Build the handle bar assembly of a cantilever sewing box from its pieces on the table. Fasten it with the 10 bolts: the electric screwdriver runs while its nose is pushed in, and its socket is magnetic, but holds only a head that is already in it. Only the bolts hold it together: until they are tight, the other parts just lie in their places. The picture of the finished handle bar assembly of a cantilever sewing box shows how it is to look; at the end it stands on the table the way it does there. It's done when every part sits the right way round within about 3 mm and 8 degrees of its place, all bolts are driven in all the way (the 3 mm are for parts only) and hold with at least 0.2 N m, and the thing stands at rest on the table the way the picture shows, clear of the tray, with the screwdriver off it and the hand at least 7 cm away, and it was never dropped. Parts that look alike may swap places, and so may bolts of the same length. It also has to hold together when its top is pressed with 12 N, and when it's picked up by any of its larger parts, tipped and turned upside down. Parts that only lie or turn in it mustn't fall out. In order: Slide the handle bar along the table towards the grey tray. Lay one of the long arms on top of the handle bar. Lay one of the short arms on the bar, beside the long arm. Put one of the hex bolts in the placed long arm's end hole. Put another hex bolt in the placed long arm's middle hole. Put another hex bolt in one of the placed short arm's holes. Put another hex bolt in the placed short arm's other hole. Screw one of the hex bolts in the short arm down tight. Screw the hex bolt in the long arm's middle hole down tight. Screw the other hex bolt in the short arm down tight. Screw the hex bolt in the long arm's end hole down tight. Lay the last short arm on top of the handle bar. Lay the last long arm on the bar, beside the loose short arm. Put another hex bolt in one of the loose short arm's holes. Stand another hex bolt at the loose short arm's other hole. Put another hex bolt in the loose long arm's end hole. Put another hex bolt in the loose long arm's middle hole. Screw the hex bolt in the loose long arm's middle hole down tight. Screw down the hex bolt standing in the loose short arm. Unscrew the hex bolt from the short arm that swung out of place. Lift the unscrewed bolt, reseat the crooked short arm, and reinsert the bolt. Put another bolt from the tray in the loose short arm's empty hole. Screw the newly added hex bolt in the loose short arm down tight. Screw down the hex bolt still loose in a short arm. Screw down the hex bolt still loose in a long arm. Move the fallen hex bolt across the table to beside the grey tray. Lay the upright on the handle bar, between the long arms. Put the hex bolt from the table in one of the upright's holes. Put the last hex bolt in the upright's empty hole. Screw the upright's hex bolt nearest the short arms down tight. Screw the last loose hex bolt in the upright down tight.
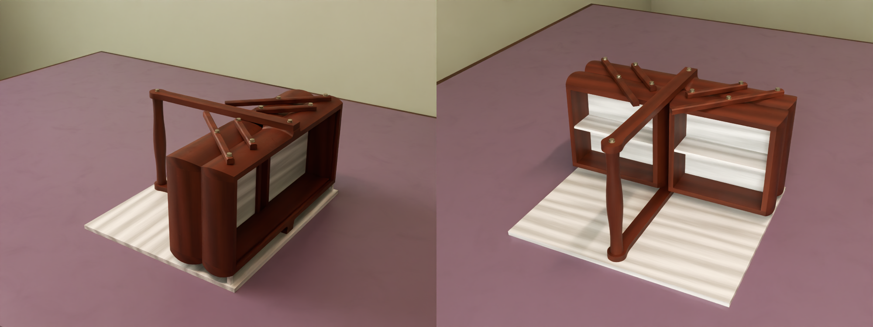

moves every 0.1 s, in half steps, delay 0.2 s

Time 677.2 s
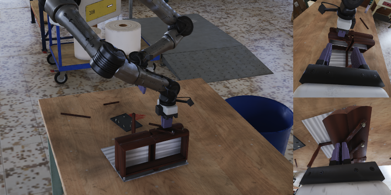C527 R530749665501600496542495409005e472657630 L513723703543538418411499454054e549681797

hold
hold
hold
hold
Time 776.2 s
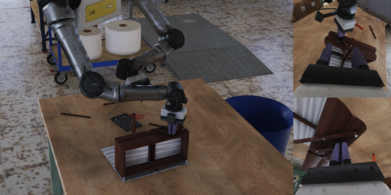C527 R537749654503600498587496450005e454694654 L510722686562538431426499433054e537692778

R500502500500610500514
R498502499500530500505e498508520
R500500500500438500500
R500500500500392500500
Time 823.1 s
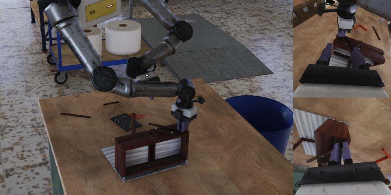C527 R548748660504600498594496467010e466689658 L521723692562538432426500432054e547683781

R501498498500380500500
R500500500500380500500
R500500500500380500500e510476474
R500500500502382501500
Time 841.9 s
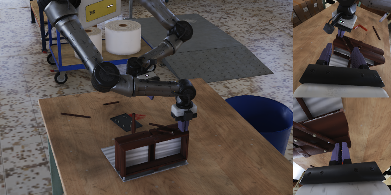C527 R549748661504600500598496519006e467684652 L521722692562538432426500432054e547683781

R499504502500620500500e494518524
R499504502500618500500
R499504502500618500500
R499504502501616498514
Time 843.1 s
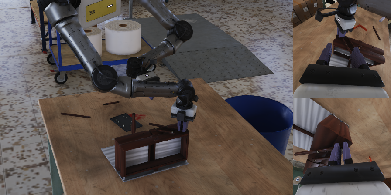C527 R548749660504600499599496488010e467687655 L521723692562538432426500432054e547683781

R500500497500382500500
R500500500500382500500
R500500500500384500500e509476478
R500500500500384500500
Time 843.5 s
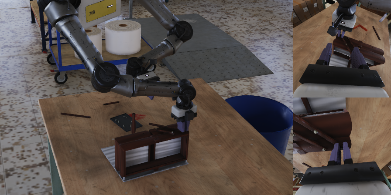C527 R549749662503600503564496577010e468683650 L521722692562538432426500432054e548683781

R498500499500382500500
R497500500502382501500
R500500500502382501500
R500498500500382500500
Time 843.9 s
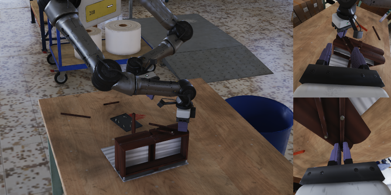C527 R548749663501600504492496600010e470678646 L521723692562538432426500432054e547683781

R500498500500382500500e510476485
R502500501500384500500
R503498500500384500500
R499500502500382500500
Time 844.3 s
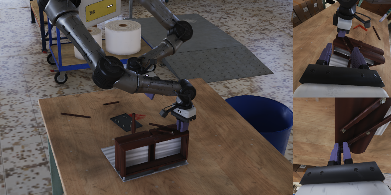C527 R546749663497600503412496547010e472674643 L521722692562538432426500432054e547683781

R499500502500382500500
R500500500500382500500
R501498498500382500500e512478492
R500500500500382500500
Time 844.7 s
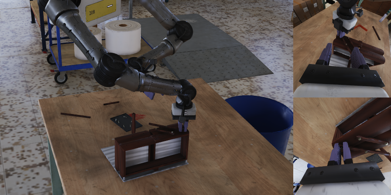C527 R545749662496600499408496461010e473671642 L520723692562538432426500432054e547683781

R500500500500382500500
R500500500500382500490
R501500498500382500500
R501500498500384500500
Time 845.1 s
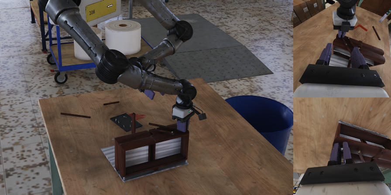C527 R545749660498600496461496408010e475667641 L520723692562538432426500432054e547683781

R500500500500418500500e508486497
R500500500500466500500
hold
hold
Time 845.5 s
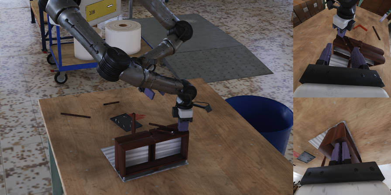C527 R546749660501600496519496402006e477665640 L521723692562538432426500432054e547683781

hold
hold
hold
hold
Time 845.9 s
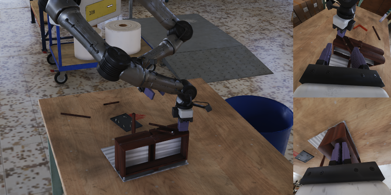C527 R546749660501600496519496402006e477665640 L520723692562538432426500432054e547683781

hold
hold
hold
R500500500500502500500
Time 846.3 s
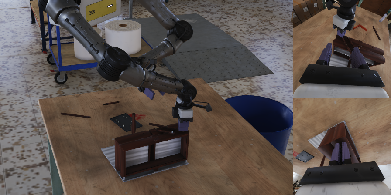C527 R546749660501600496519496402006e477665640 L521723692562538432426500432054e547683781

R500500500500538500500
R500502500500586500500
R500502500500612500500
R500502500500618500500
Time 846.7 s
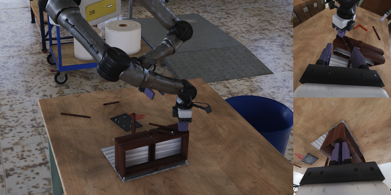C527 R546749660499600496477496403006e476666640 L521723692562538432426500432054e547683781

R500502500500618500500e495512503
R500502500500618500500
R500502500500618500500
R500502500500618500500
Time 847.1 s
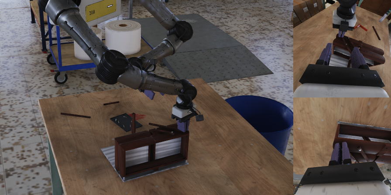C527 R545749661496600499410496456006e475669641 L520723692562538432426500432054e547683781

R500502500500618500500
R499502502500618500500e492514506
R499502502500618500500
R499502502500618500500
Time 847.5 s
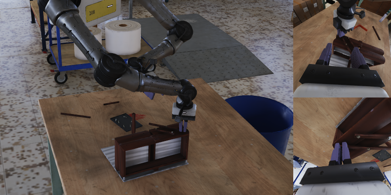C527 R546749663497600502405496532006e473673643 L521723692562538432426500432054e547683781

R499502502500616500500
R499502502500616500500
R500502500500618500500e492516512
R500502500501618498500
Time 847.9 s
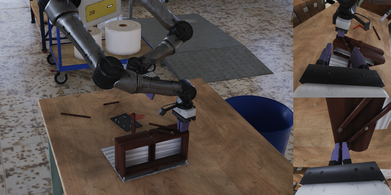C527 R547749663499600504464496593006e470677645 L521723692562538432426500432054e547683781

R499502502501618498500
R499502502500618500500
R499504502502618501500
R500504500501618498500e494516519
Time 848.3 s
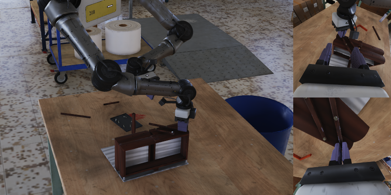C527 R549749662503600503559496580006e469681648 L521723692562538432426500432054e547683781

R499504502500618500500
R499504502500618500500
R499504502500618500500
R500502500500618500500e494520522
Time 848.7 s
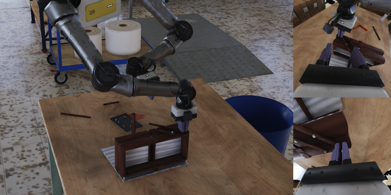C527 R549749660504600500600496505006e467685653 L521723692562538432426500432054e547683781

R500502500500618500500
R500502500500618500500
R500502500500616500500
R500502500500610500514
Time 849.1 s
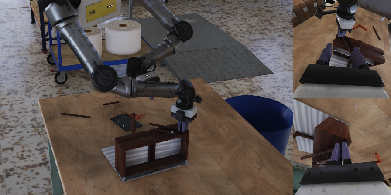C527 R548749660503600497575496433006e466689659 L520723692562538432426500432054e547683781

R500500500500540500504
R500500500498446499500
R501500498498394499500
R501500498500382500500
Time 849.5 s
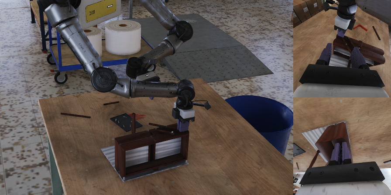C527 R547749660503600497564496423010e466691661 L521723692562538432426500432054e547683781

R501498498500380500500e505478467
R500500500500382500500
R498500499500382500500
R499500502500382500500
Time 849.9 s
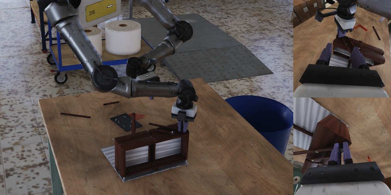C527 R549749660504600499599496490010e467687655 L521722692562538432426500432054e547683781

R497500500500384500500e507478474
R500498500500384500500
R500498497500382500500
R500500500500382500500
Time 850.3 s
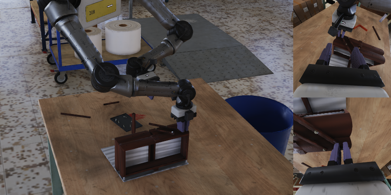C527 R549749662504600502571496570010e468683650 L521722692562538432426500432054e547683781

R500502503500382500500
R502500501500384500500
R500500500499384502500e513476482
R498500499500382500500
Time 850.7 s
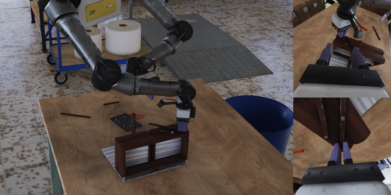C527 R548749663501600504480496598010e469679647 L521723692562538432426500432054e547683781

R498500499502382501500
R499500502500382500500
R502500501500382500500
R500500500500382500500
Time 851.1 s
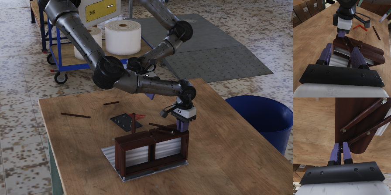C527 R546749663497600503411496546010e471674643 L521723692562538432426500432054e547683781

R498500499500382500500
R500500500500384500500e511478491
R500500500500384500500
R501500498500382500500
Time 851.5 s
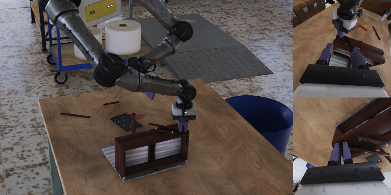C527 R545749662496600500404496471010e473671642 L520723692562538432426500432054e547683781

R500500500500382500500
R500500500500382500490
R500498500500382500500
R501498498500386500500e510482495
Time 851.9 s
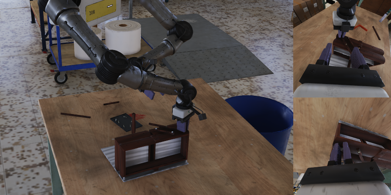C527 R545749661498600497462496408010e475668641 L521723692562538432426500432054e547683781

R502500501500422500500
R502500501500468500500
hold
hold
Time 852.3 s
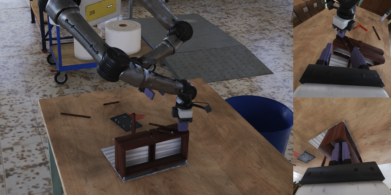C527 R546749660500600496518496402006e477665640 L520723692562538432426500432054e547683781

hold
hold
hold
hold
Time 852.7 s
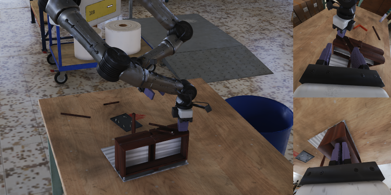C527 R546749660500600496518496402006e477665640 L520723692562538432426500432054e547683781

hold
hold
hold
R500500503501506498500
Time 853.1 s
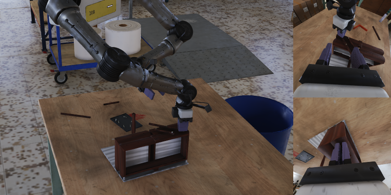C527 R546749660500600496518496402006e477665640 L520723692562538432426500432054e547683781

R502500501501546498500
R502502501500592500500
R502502501500614500500
R502500501500618500500e495510503
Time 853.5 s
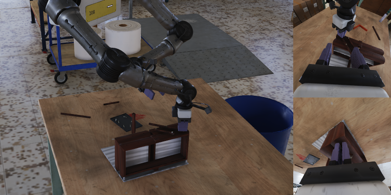C527 R545749660498600496473496404006e476667641 L520723692562538432426500432054e547683781

R502502501500620500500
R503502500500620500500
R501502498498620499500
R501500498498620499500
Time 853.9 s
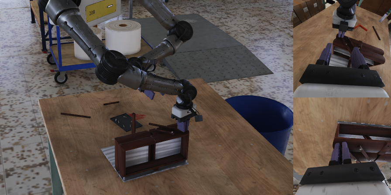C527 R545749662496600500408496461006e474670642 L520723692562538432426500432054e547683781

R501500498500620500500e492514506
R498502499500620500500
R498502499500618500500
R498502499500618500500
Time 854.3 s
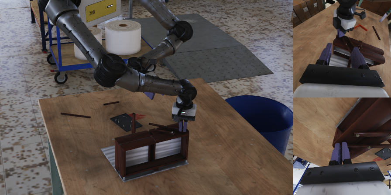C527 R546749663497600503412496547006e472673643 L521722692562538432426500432054e547683781

R498502499500620500500
R496502499500620500500e492516512
R496502499502620501500
R496502499502620501500
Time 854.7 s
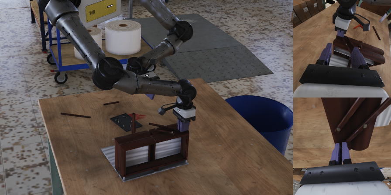C527 R548749663501600504482496598006e470677646 L521722692563538432426500432054e547683781

R496502502500620503500
R496502502502618501500e492520515
R496502502500618500500
R497502503500618500500
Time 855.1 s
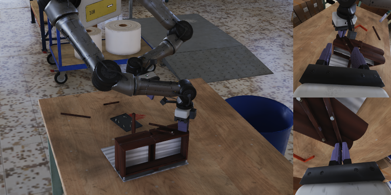C527 R549749662503600503557496582006e468682649 L521723692562538432426500432054e547683781

R497502503502620501500
R497502503503620500500e494518522
R497502503500620500500
R497502503500618500500
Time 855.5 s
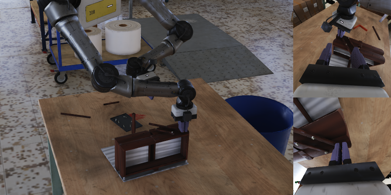C527 R549749660504600499600496495006e467686654 L521722692562538432426500432054e547683781

R500502503500618500500
R500502503500608500514e499516526
R502500501500530500504
R502500501501436498500
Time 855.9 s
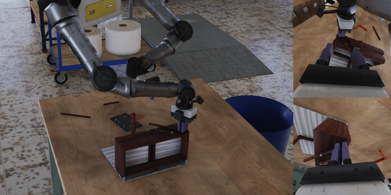C527 R547749659502600496568496426006e466690660 L520723692562538432426500432054e547683781

R502500501501390498500
R500500500500380500500
R500500503500380500500e508476470
R500500503502382501500
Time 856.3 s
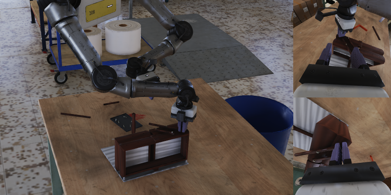C527 R549749660505600499600495496010e466687655 L521722692562538432426500432054e547683781

R498500499500382500500
R501500498500380500500
R500500500500380500500
R500500497500382500500e510478477
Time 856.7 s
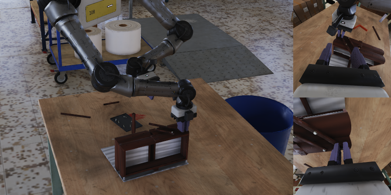C527 R549749662504600502573496568010e468683650 L521723692562538432426500432054e547683781

R498500499500380500500
R500500497500380500500
R498500499500380500500
R499500502500382500500
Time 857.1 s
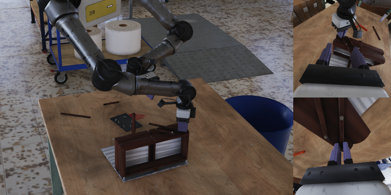C527 R548749663501600504492496600010e470678646 L520723692562538432426500432054e547683781

R500500500500382500500
R500500500500380500500e513476488
R500500500500380500500
R501500498500382500500
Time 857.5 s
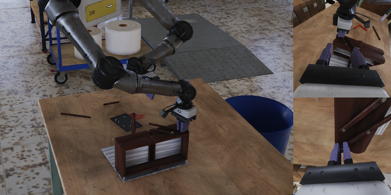C527 R546749663497600503412496547010e472674643 L521722692562538432426500432054e547683781

R500500500500382500500
R500500500500380500500
R500500500500380500500
R500500500500380500500e509480492
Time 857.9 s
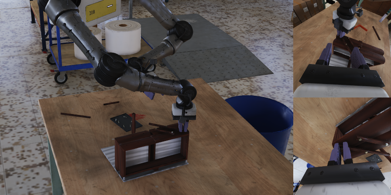C527 R545749662496600500404496471010e473671642 L521723692562538432426500432054e547683781

R500500500500380500500
R500500500500382500490
R500500500500382500500
R500500500500386500500
